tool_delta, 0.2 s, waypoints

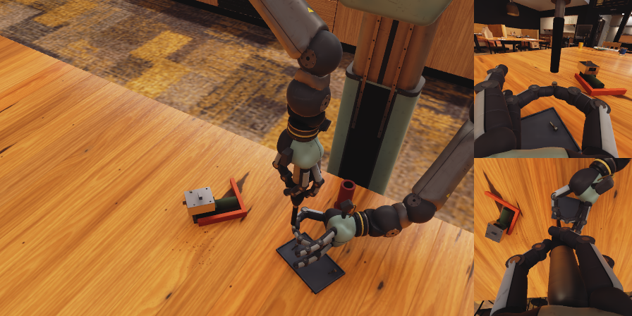R 123 678 639, -2 100 2, 79 3 -62, 25, tips 0 -9 144, 23 2 146, 0 34 146, -23 -1 145. L 134 833 632, -99 0 -12, -12 0 99, 0, tips 0 9 129, 23 -78 145, 0 -5 131, -23 -78 145. Base. Camera 1679, 0 69 73, 100 0 0

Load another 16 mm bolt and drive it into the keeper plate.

R504500509500500500485t500518490i500499500m500474493r500501501 L500500500500500500501t500495496i500500500m500507496r500500500 B500500500
